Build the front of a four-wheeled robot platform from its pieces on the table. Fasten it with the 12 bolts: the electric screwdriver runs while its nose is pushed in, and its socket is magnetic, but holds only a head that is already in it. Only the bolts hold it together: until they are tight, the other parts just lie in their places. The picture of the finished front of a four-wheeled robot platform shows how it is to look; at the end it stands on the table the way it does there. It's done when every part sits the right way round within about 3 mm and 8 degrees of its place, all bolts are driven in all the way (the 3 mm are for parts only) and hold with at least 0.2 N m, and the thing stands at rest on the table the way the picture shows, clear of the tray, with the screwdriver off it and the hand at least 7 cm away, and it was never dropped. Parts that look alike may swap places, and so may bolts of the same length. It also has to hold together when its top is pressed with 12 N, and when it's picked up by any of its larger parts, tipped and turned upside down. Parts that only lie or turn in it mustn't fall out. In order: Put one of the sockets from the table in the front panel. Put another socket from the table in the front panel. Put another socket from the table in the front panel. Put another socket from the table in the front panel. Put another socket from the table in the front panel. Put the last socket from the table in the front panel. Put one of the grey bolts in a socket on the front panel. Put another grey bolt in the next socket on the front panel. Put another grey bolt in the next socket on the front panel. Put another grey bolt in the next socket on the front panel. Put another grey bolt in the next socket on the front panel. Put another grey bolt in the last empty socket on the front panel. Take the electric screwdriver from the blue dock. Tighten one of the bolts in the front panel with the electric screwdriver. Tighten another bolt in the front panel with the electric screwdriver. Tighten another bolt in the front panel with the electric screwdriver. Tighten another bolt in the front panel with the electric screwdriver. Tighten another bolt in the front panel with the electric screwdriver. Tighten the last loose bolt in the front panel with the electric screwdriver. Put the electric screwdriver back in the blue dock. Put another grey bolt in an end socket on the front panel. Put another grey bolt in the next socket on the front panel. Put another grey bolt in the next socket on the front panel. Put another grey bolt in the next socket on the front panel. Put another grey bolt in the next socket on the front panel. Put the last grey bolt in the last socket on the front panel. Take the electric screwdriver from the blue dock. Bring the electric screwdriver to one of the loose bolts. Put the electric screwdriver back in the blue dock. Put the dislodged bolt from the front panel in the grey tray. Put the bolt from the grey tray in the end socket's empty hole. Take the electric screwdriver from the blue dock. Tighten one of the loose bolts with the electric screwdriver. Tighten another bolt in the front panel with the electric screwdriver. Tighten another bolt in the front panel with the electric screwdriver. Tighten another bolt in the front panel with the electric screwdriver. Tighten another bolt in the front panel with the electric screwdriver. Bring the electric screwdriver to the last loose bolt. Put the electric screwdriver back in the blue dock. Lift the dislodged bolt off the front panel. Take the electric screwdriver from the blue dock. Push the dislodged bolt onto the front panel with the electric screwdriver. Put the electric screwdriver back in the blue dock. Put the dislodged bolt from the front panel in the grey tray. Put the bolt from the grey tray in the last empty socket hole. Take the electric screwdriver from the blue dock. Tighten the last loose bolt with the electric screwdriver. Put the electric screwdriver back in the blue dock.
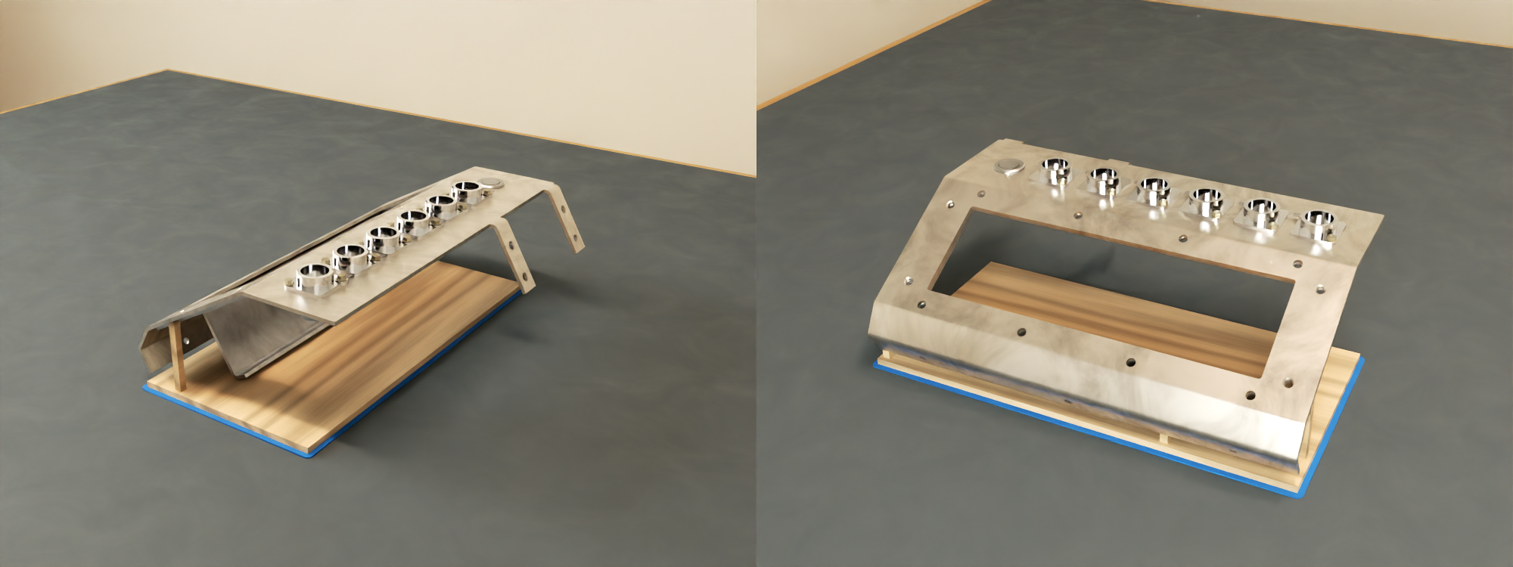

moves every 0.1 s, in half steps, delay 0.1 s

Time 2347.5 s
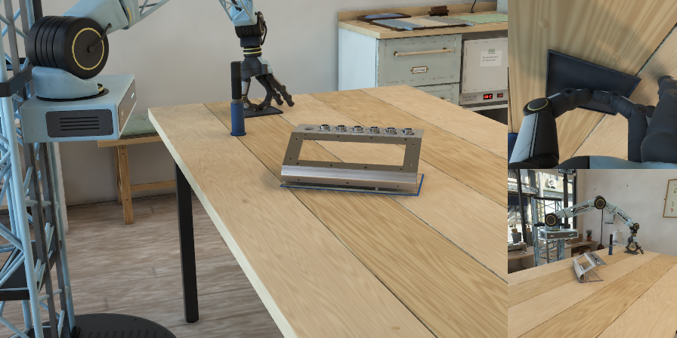C517 R502638853506600495582498557000t500487658i530614665m500510660r470613665e463510764

R514492468545532512500e559434408
R512502471536524510500
R508510481522514505500
R505510488
hold
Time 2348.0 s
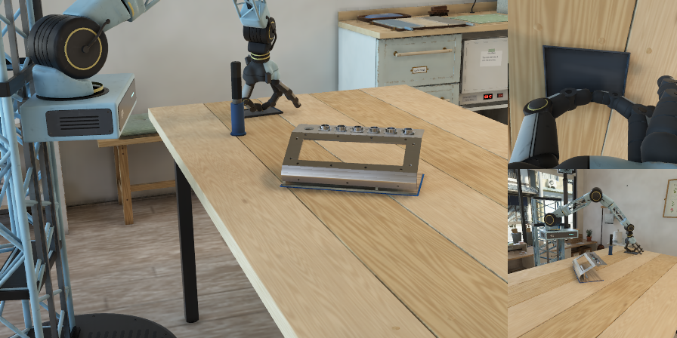C517 R505637848501596527593489535000t500487658i530614665m500509660r470613665e474496746

R501502498
hold
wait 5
R501500498t500502499i500499501
R501504498i500498502r500499501
R503504497r500498502
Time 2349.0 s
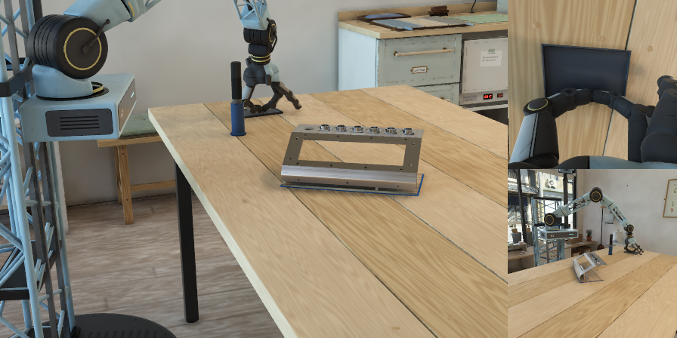C517 R505638847500596527593490535000t500487658i530614665m500509660r470613665e475496745

R503504497i500497502
Ri500498501r500498502
R501500496
hold
R501498496
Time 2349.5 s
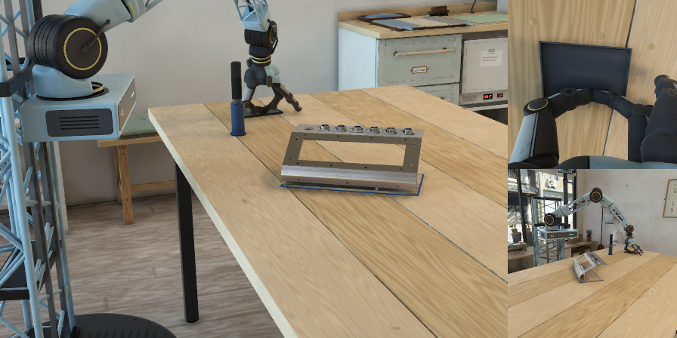C517 R506639847500596527593490535000t500487658i530611668m500509660r470612667e475497745

R501498496i500499500r500500499
R503498497
R503498497r500499500
R503498497
hold
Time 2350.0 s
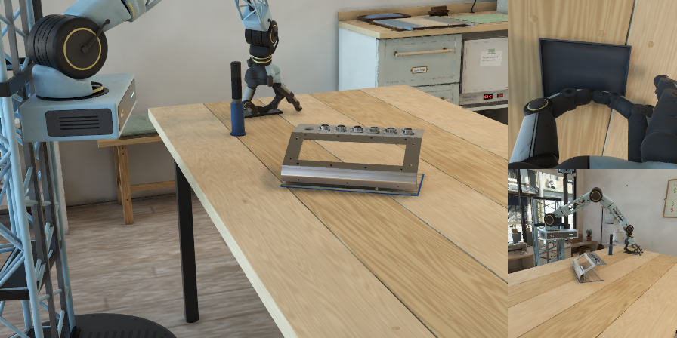C517 R506638846500596528593490535000t500487658i530610668m500509660r470611667e476496744

R503498497
hold
R501498498
R500498497
hold
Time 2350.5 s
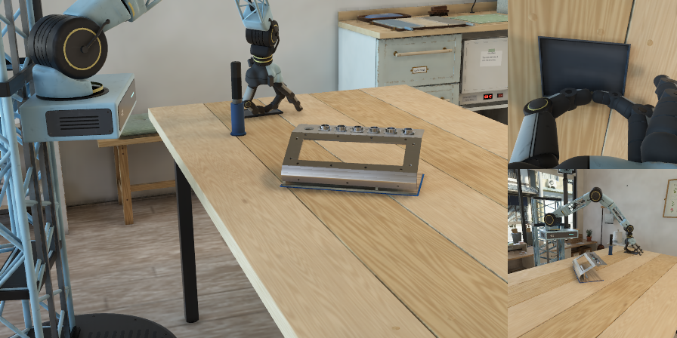C517 R507638846500596527593490535000t500487658i530610668m500509660r470610668e476496744

R501498498
R500498500
R500496500
R500494500
R499490502
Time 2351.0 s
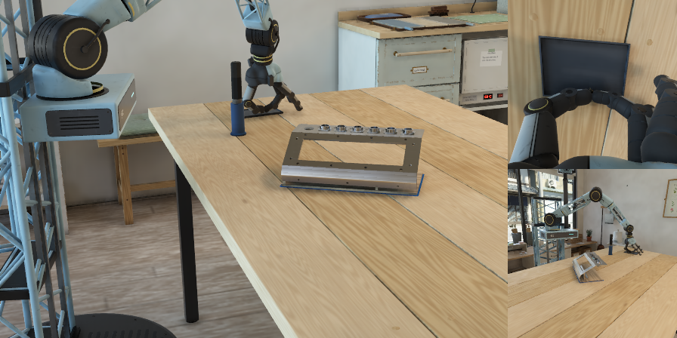C517 R507638845500596527593490535000t500488658i530610668m500509660r470610668e476496744

R497486503
R495484506
R493486512
R492490516
R492494516
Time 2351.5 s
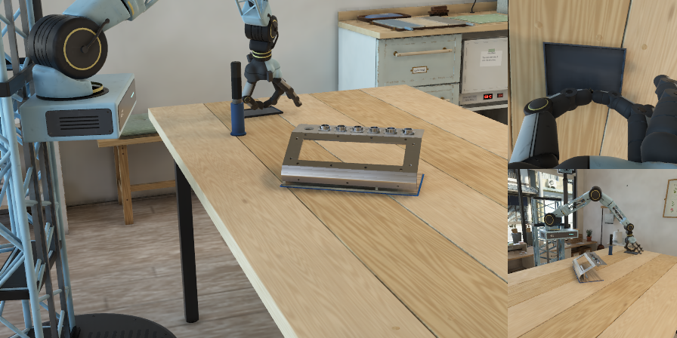C517 R506634847501596528593490535000t500488658i530610668m500509660r470610668e475494744

R494498510
hold
hold
hold
hold
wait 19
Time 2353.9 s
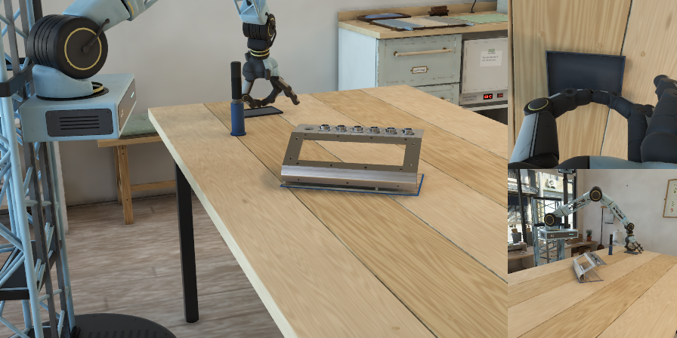C517 R504634849500596527593490535000t500488658i530610668m500509660r470610668e473494745

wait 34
R503494497
R504478485
R510460466
R519446446
R525440430
R527436424
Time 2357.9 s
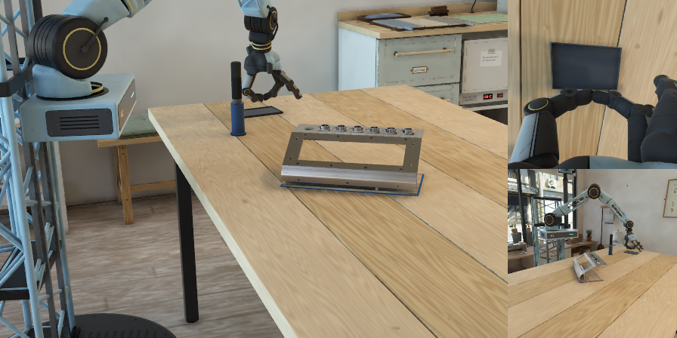C517 R507626843501596528593489535000t500488658i530610668m500509660r470610668e474487739

R526434422500502500500
R523436423498502499500
R523440423498504499500
R523442423498504499500
R524442421498504499500
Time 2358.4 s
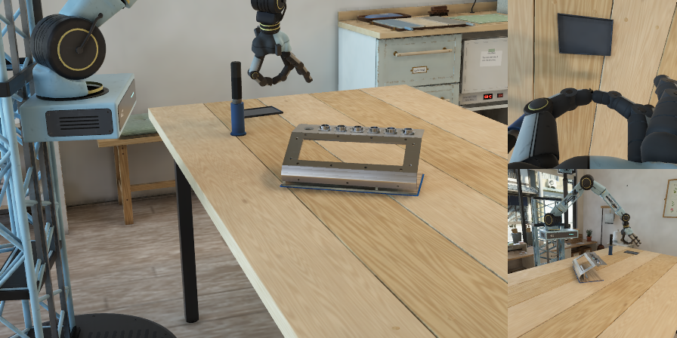C517 R514609822503596528594488533000t500488658i530610668m500509660r470610668e472471721

R524440421497504497500
R527444418497504497500
R528452414497504497500e483462433
R530464408498504499500
R530476405498504499500
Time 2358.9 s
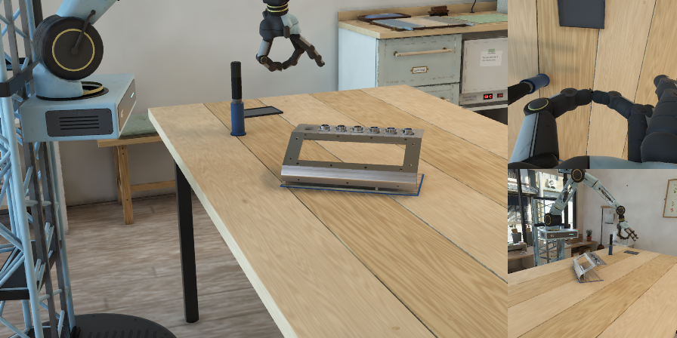C517 R521594800507596527594485529000t500488658i530610668m500509660r470610668e466458703

R531484404497504497500
R531490404498504496500
R531494404498506496500
R533498405498506496500
R534502406497504497500
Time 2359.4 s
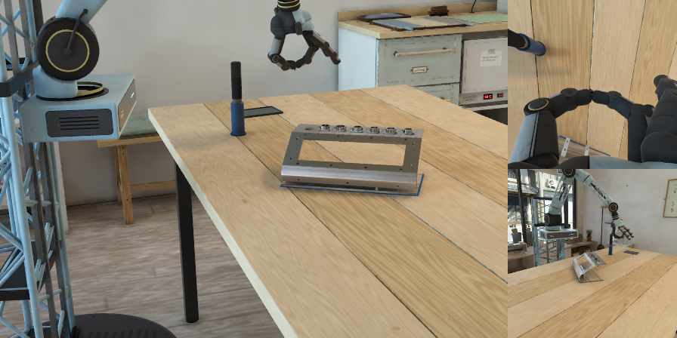C517 R530590774511596526595482525000t500488658i530610668m500509660r470610668e462451688

R536502405497504497500
R534502403500506497500
R528500404500506497500
R527502402497504497500
R530504402497504497500
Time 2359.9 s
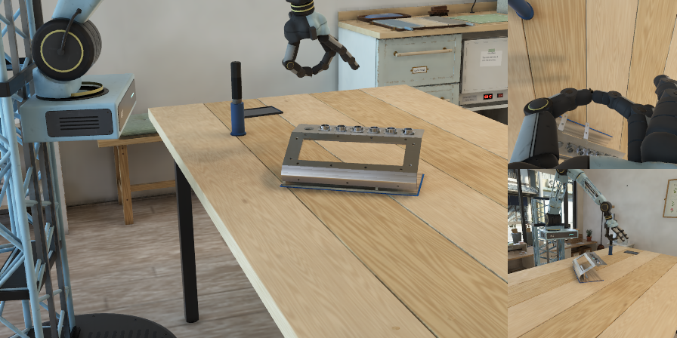C517 R539591748515596525596479521000t500488658i530610668m500509660r470610668e460449675

R531508404498504496500
R530512405498504496500
R529514407498504499500e507506451
R530520405498504499500
R531522404498504499500
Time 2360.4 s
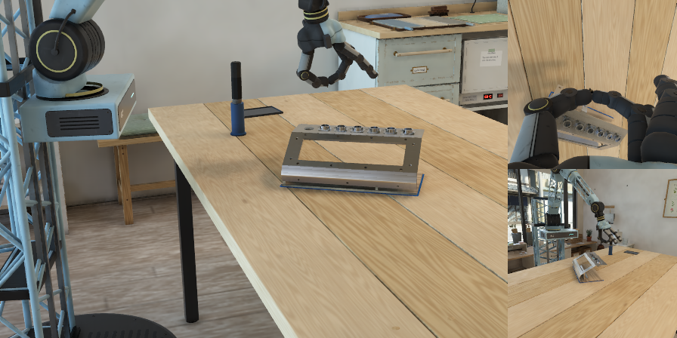C517 R547593723519596523596477518000t500488658i530610668m500509660r470610668e460449663

R529524407498502499500m500498499
R531524406
R533526405500502497500
R532528409
R531530416
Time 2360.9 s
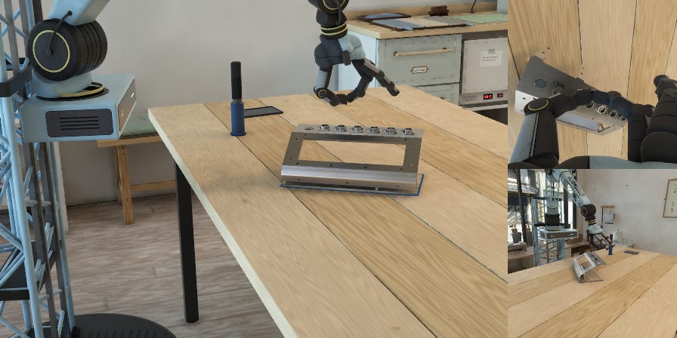C517 R556600697520595522596476516000t500488658i530610668m500509660r470610668e465453649

R528532427
R518530450
R509524474
hold
hold
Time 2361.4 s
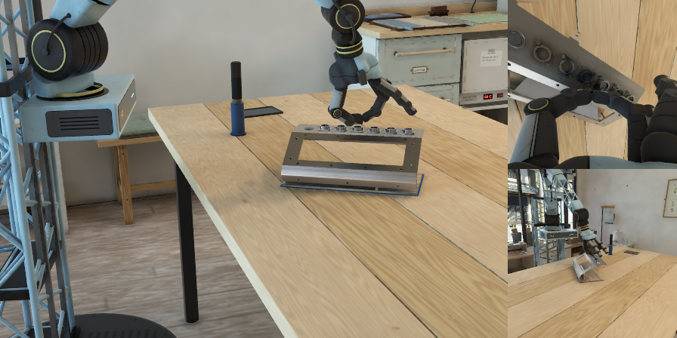C517 R562607681521595522596475516000t500488658i530610668m500509660r470610668e470459639

hold
R500500500
hold
hold
hold
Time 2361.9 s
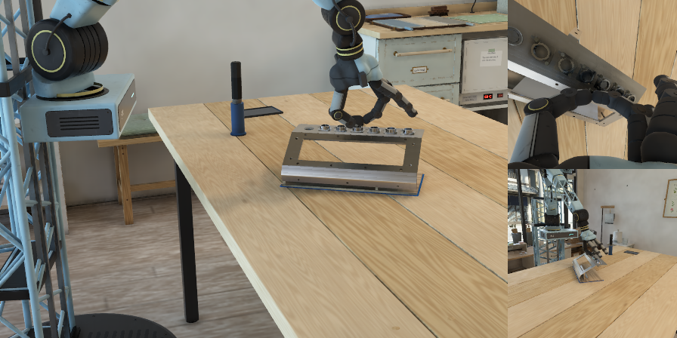C517 R562608681521595522596475516000t500488658i530610668m500509660r470610668e470459640

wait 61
R499502502
R500506503
R499510504
R499510504
R500510503
R500508503
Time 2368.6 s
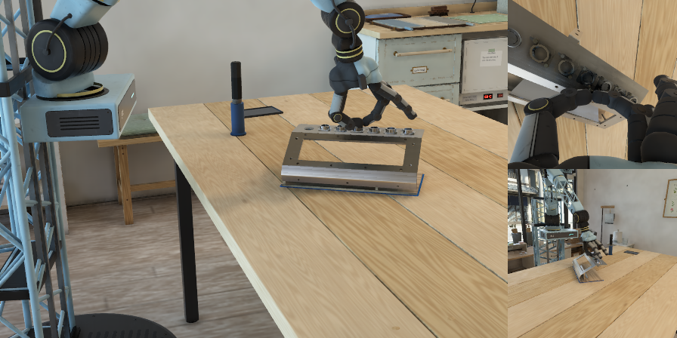C517 R562610682521595522596475516000t500488658i530610668m500509660r470610668e471460640

hold
hold
R500500500
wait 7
R500502500
hold
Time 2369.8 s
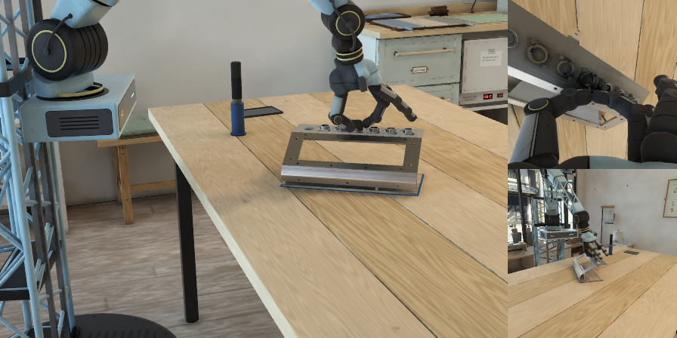C517 R562611682521595522596475516000t500488658i530610668m500509660r470610668e472461640

R502502501
R499504502
R499504502
R499504502
R500504500
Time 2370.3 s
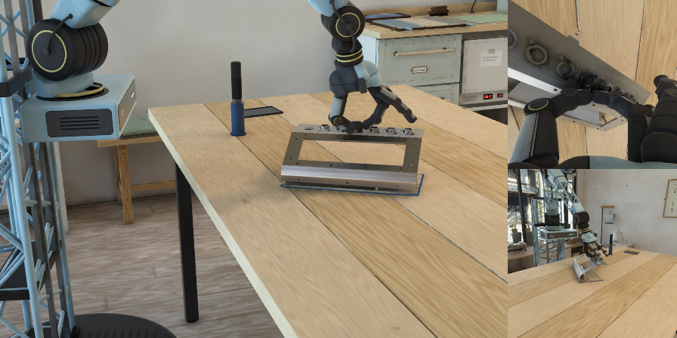C517 R562612682521595522596475516000t500488658i530610668m500509660r470610668e472461640

hold
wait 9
R500502500
hold
Ri500503499m500499499r500503498
Rt500501500i500508495m500500499r500509494
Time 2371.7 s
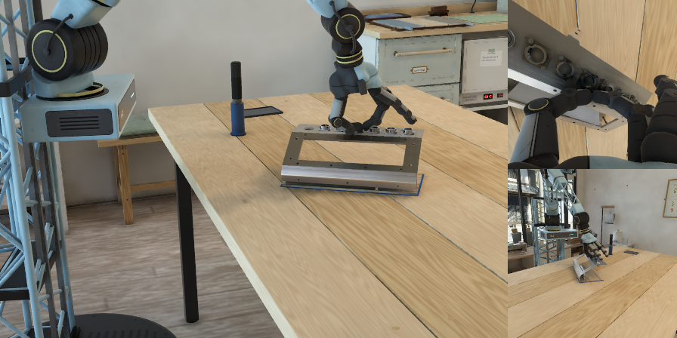C517 R562612682521595522596475516000t500488658i530610668m500509660r470610668e473461640

Rt500498500i500510493m500502500r500511492
Rt500496500i500509493m500504500r500510492
Rt500497500i500507494r500507495
Ri500505496
Rr500503498
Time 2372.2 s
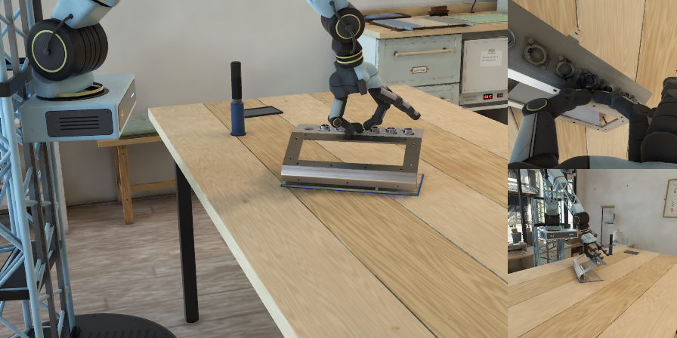C517 R562612682521595522596475516003t500485658i530621660m500512660r470622659e473461640

R500498500
R500496500
R500492500
R500490500t500499500m500501500
R498486499t500498500m500502500
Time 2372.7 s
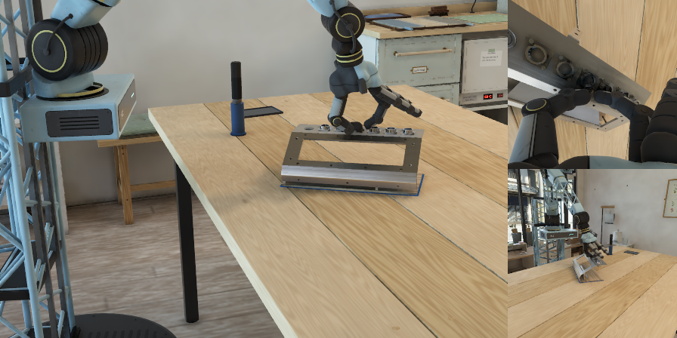C517 R562612682521595522596475516004t500485657i530624657m500513660r470625657e472461641

R498484499
hold
R502496501
hold
hold
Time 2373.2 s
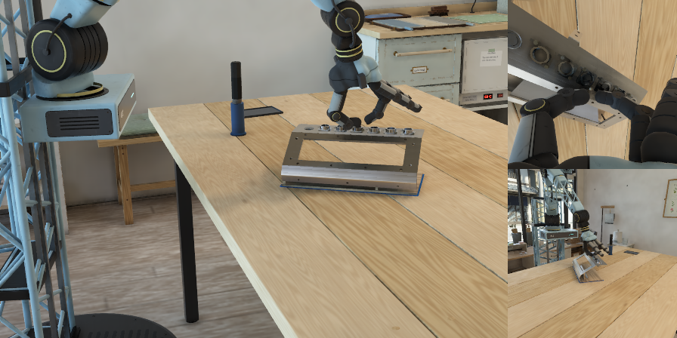C517 R562609682521595522596475516008t500483658i530624657m500514660r470625657e471460641

hold
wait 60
R499494502t500498500m500503500
R494474508t500494500m500506500
R488454521499496502500t500491500m500509500e472478503
R475438542497484503500t500489500m500511500
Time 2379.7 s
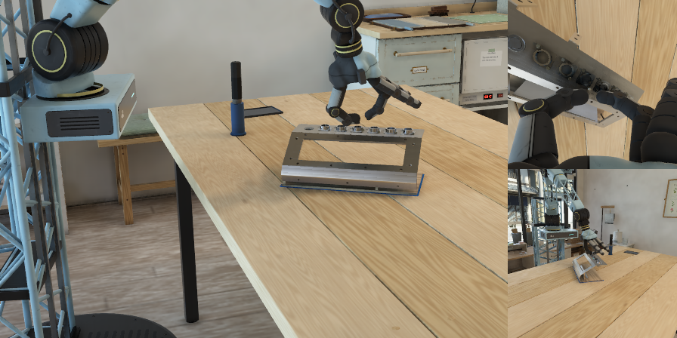C517 R561605683521595522596475516014t500480658i530624657m500518660r470625657e469458641

R468432557496470505500t500488501m500512500
R459428568495460506500t500489500m500511500
R456428568493452505500
R453428565492446506500t500495500
R452430564491440505500t500497501
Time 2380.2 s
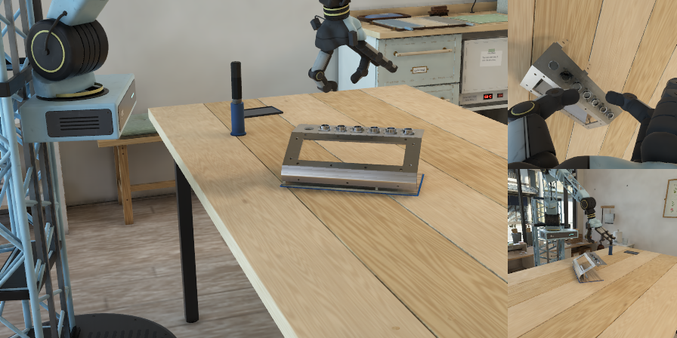C517 R551587699511597522585480548043t500466657i530624657m500533660r470625657e460451644

R451438568489436504500
R448446574489434504500t500499500
R448458581487434503500
R447468586487434503500
R446480590487434500500
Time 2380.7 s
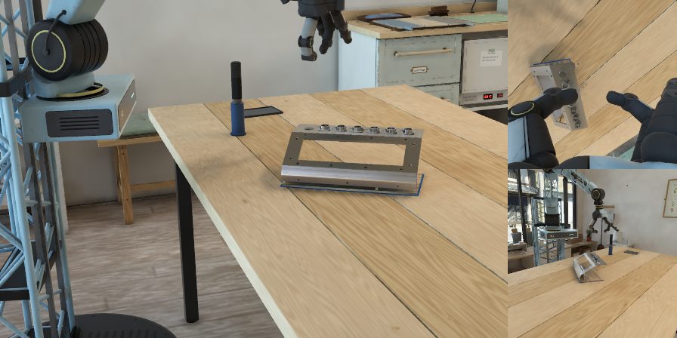C517 R537572718498599513543489590046t500464658i530624657m500534660r470625657e455447650

R444492589488438498500
R438498589490442497500
R437502588493446496500
R437502588494450495500e510502535
R438502586495460496500
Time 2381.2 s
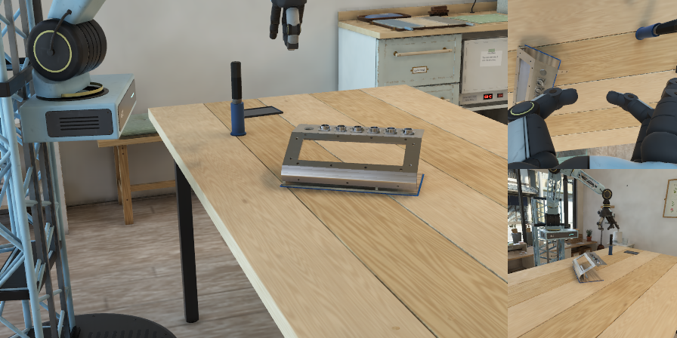C517 R521570742497600501489498599046t500464658i530624657m500534660r470625657e457447660

R440506588497474497500
R441512589500484497500
R441518589
R440520588
R442520587e520518554
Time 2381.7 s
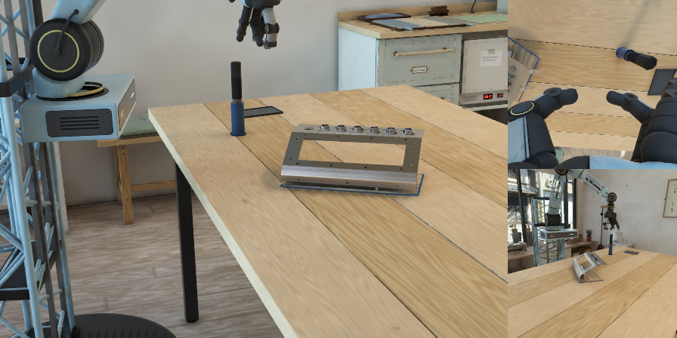C517 R504574765500600499471501596046t500464658i530624657m500534660r470625657e460448673

R445522584
R445524579
R448520571
R462514552
R477508530
